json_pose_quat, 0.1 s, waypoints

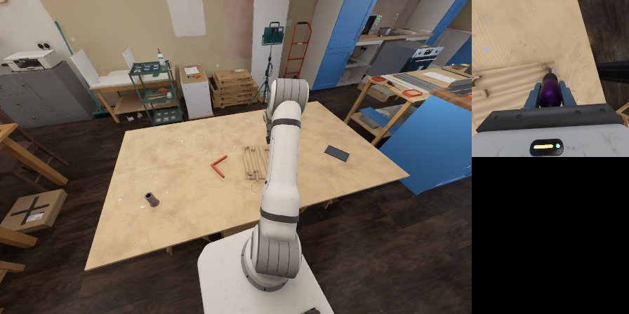R 516 -299 162, -37 -15 -92, -89 34 30, 35. Base. Head -19 48. Camera -1 125 824, 64 -21 -74, -32 -95 0
{"arm": {"position": [0.516, -0.299, 0.162], "rotation": [0.196, 0.572, -0.795, -0.050], "gripper": 0.035}, "base": [0.000, 0.000, 0.000], "head": [-0.324, 0.836]}

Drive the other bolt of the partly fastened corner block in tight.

{"arm": {"position": [0.516, -0.299, 0.178], "rotation": [0.197, 0.572, -0.795, -0.051], "gripper": 0.000}, "base": [0.000, 0.000, 0.001], "head": [-0.321, 0.836]}
